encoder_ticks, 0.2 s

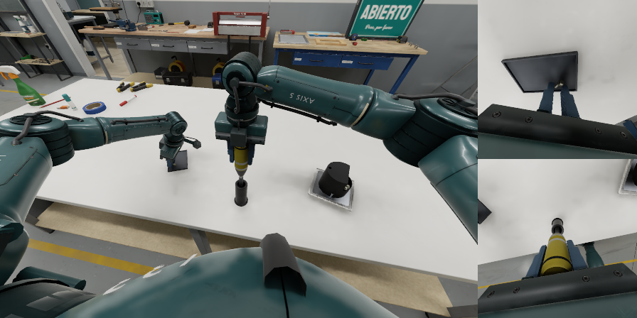R joints 90 3 -82 84 -91 99 82, 423 67 209, 0 0 -100, 0 -100 0, 37. L joints 79 43 -102 72 71 -80 -53, 534 377 18, -1 34 -94, -100 -4 0, 15. Torso joints 357. Base. Camera 109 15 527, 69 13 -71, 18 -98 0
3071,2078,1118,3008,1016,3169,2980,37,2948,2540,884,2866,2858,1137,1443,15,357,0,0,2048

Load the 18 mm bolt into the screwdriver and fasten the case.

3117,2075,1131,2994,1057,3188,2975,0,2945,2537,884,2860,2858,1138,1447,0,360,0,0,2048
